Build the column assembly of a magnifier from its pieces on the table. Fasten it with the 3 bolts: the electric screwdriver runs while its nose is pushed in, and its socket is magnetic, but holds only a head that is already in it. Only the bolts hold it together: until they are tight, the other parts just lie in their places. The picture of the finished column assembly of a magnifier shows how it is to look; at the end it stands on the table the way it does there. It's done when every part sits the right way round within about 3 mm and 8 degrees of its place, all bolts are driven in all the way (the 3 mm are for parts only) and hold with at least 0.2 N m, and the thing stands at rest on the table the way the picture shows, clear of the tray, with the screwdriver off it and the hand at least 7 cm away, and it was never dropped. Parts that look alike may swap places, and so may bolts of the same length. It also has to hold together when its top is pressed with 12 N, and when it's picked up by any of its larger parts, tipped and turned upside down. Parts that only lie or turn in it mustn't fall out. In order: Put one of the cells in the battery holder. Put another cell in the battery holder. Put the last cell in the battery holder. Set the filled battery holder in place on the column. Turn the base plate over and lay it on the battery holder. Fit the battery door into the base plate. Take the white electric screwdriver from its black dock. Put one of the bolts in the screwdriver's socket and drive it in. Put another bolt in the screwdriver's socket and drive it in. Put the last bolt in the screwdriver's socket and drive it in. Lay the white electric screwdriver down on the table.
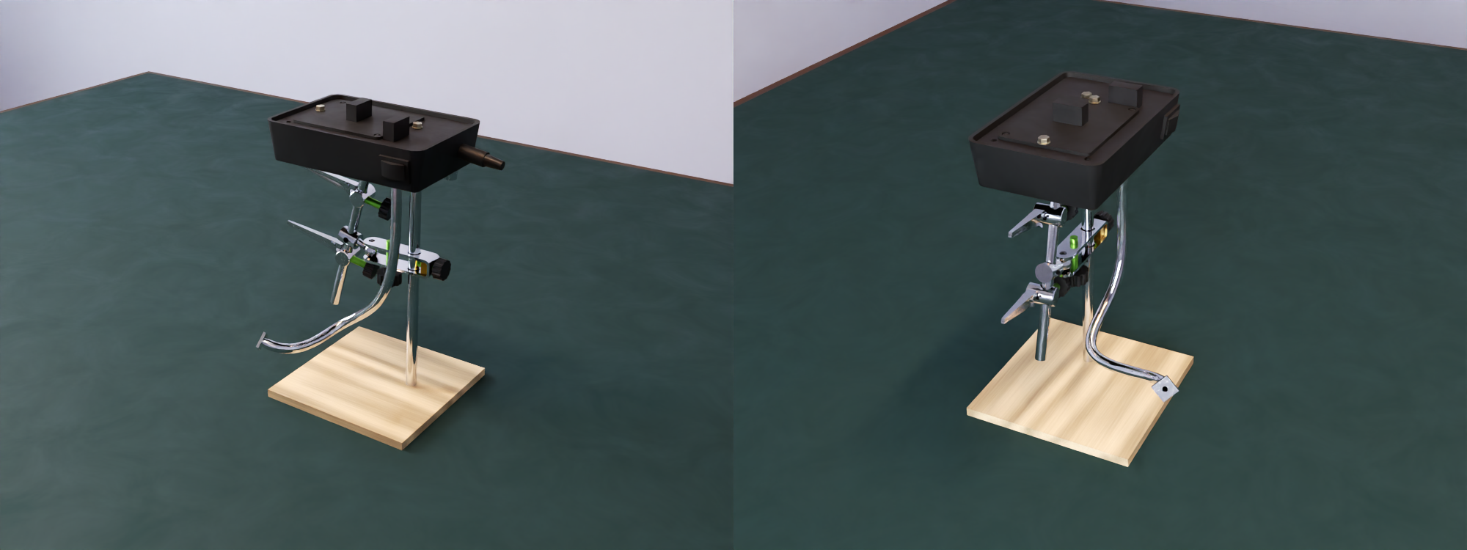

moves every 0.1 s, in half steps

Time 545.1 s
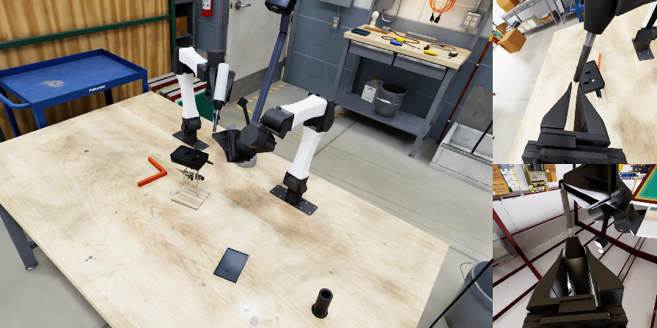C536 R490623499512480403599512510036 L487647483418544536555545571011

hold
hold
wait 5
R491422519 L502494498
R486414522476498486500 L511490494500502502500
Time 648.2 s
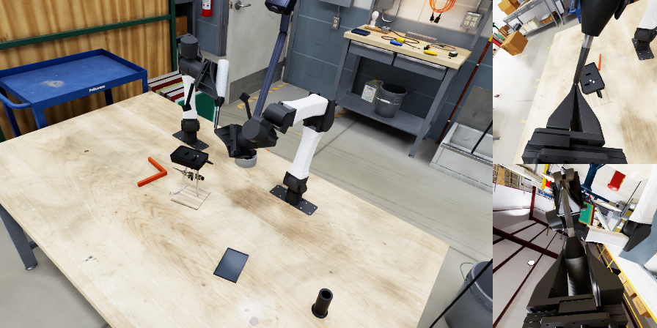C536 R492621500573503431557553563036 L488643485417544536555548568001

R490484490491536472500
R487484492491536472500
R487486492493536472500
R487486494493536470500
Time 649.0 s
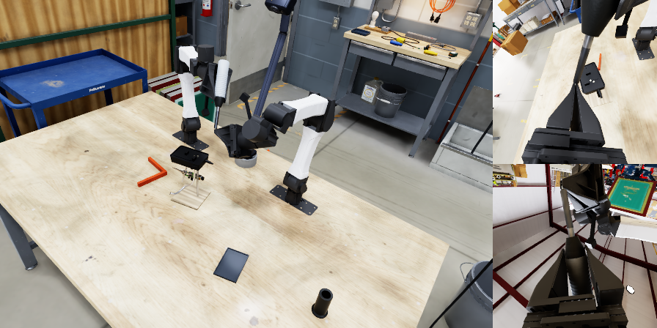C536 R491620500535482408592526530036 L488643484417544536555548569001

R491494492497536471500 L507468519
R491496492497534471500 L505472515502508511500
R492490497494528475500 L504478513503506509500
R493478503491516482500 L504480511503506507500
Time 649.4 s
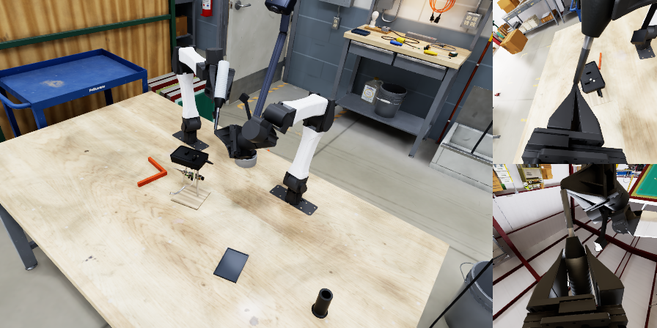C536 R490621500514478404599512512036 L488644484417545535555548569000

R495466507488506490500 L504480511503506509500
R495456507485502491500 L502480511
R494454509484500489500
R492454509
R496454510
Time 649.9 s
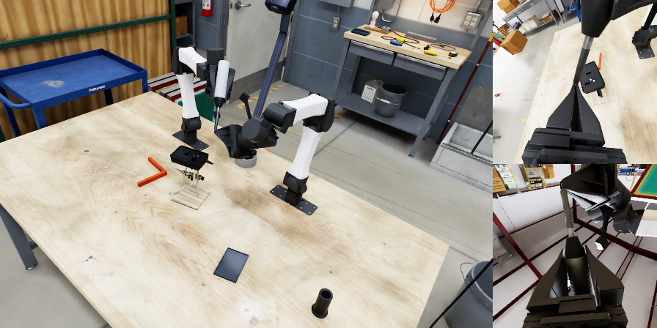C536 R490620500513477404599511511036 L488644484418545535555548569001

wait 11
R494452509 L503484509503504507500
R496444511482500489500 L503488507503502505500
R500438514480498486500 L504492501502502502500
R495434515478498486500 L502494502502502502500
R495432515 L502496500502500500514
L500496500502500500510
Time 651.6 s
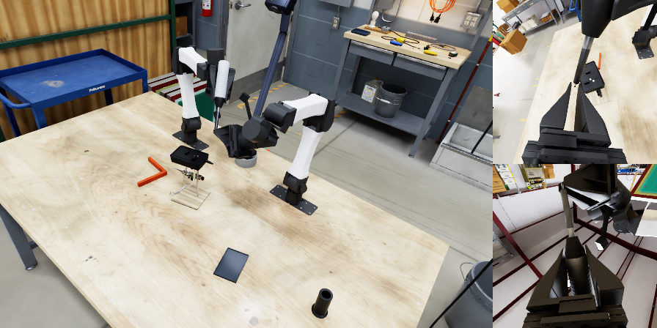C536 R491621500513477404599511511036 L488644484418545535555547569015

R495430517476498486500
hold
L500496498502500502500
L500496500
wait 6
R491426519 L502496500
R486418524476500488500 L511494496500502502500
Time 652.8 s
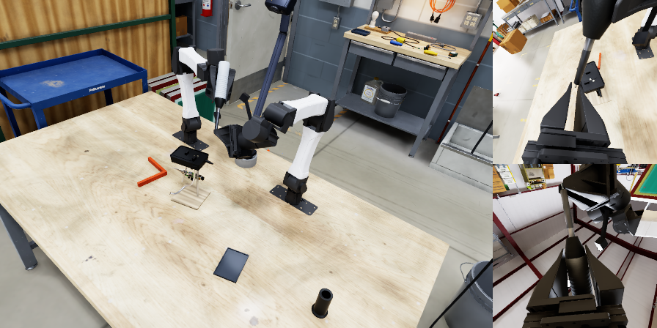C536 R490621500513477404599511511036 L489644483418545535555547569011

R479414527480500488500 L520492491497504504500
R464416522484502489500 L526494490489506504500
R454424516488502490500 L525500494478512508503
R438440503495504493500 L519510507465520512500
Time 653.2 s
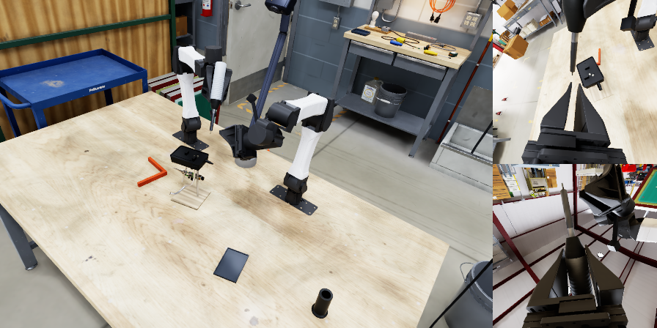C536 R486623499512486402599513511036 L493644482418545535557556560014

R428454495503504494500 L513518521455526514500
R419464496508506491500 L503526527446528517495
R421472498508506489500 L498532532442530518500
R424478505508508489500 L496536534442532520500
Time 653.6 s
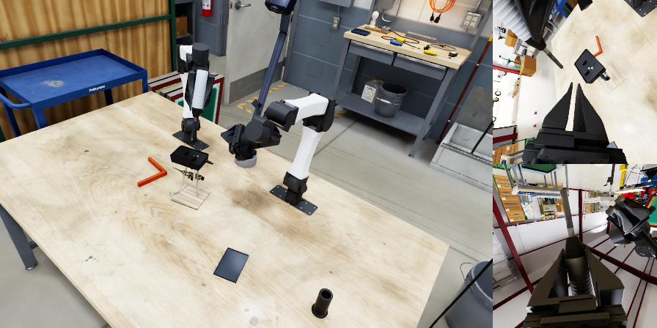C536 R471632497508509401599511509036 L494649488419549534557578524009

R427480510508508487500 L495536530441534522500
R434476515507508485500 L494536525441534522500
R440470516503508484500 L492534523442532520500
R455464514497506485500 L492532521441532522503
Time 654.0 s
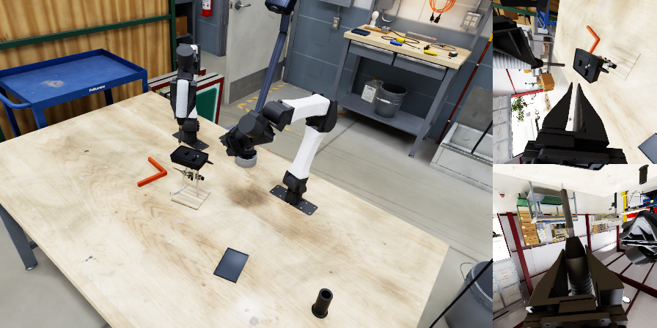C536 R458643501504532405600503505036 L492656493420550533545587478009

R468460509492506488500 L491530519441532524503
R484456499483504491500 L491528517441532524496
R495452491477504494500 L489526516443532524495
R506450487 L487524514443532524500
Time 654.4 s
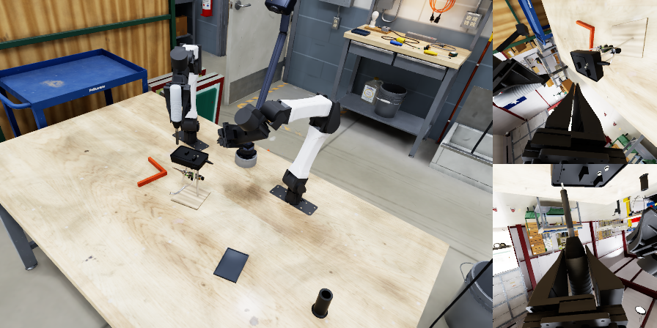C536 R455648503502539408600498501036 L490661496419549531522575438004

R509448485472500499500 L486524512441530524500
R511442486472498499500 L484520511441530526500
R507436485 L484516511443530526495
R504430487 L482512509443530526500
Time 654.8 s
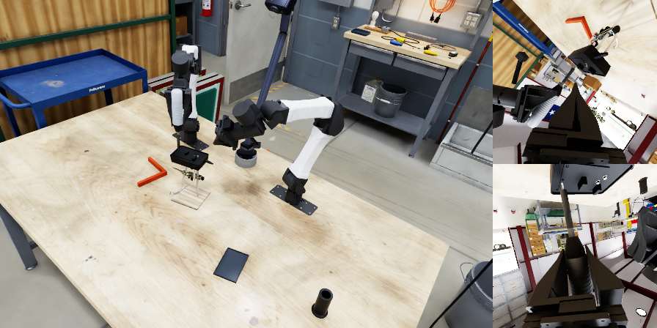C536 R456650503503540408600498502036 L487665498417547529495546412000

L483508507445528527500
L483504507449524526500
L484502507457520523500
L489500506467516516500
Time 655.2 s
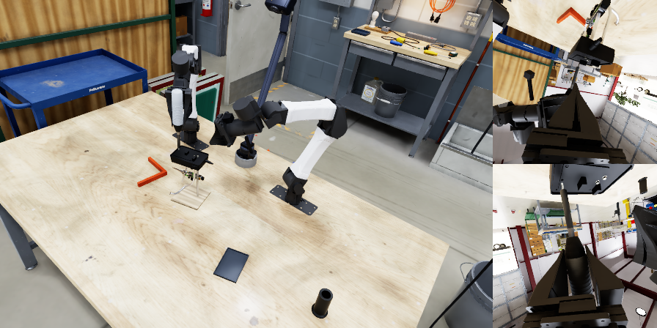C536 R456650503503540408600498502036 L484665499414542529475514404000

L493498503478510510500
L496498501489504506500
L498498502495502503500
L500500502
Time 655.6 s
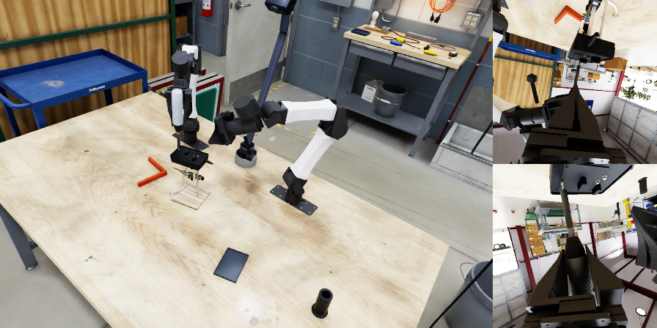C536 R456650503503540408600498502036 L483665500414541529471506404000

hold
hold
hold
hold
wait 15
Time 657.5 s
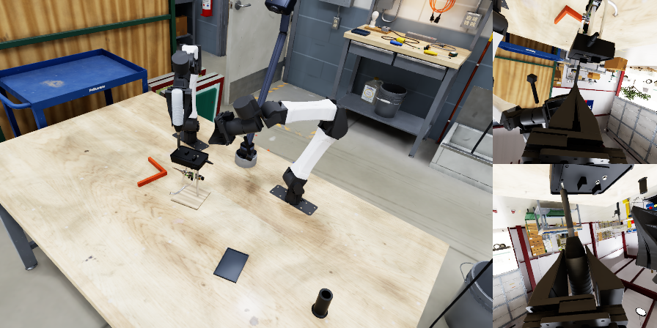C536 R456650503503540408600498502036 L483665500414541529471506404000

hold
hold
hold
hold
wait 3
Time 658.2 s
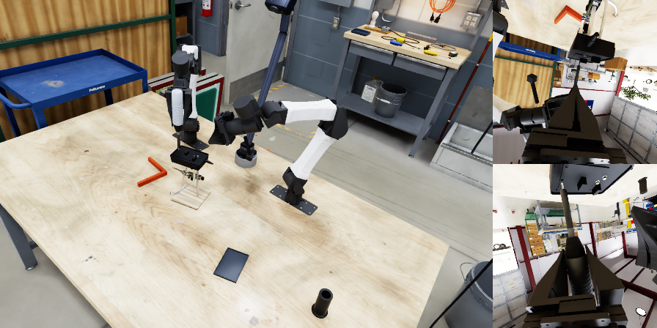C536 R456650503503540408600498502036 L483665500414541529471506404000

hold
hold
hold
hold
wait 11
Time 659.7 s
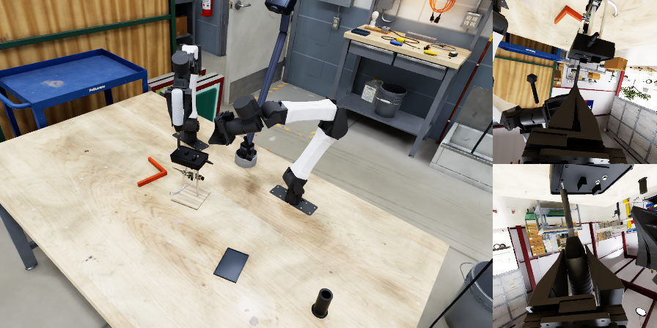C536 R456650503503540408600498502036 L483665500414541529471506404000

hold
hold
hold
hold
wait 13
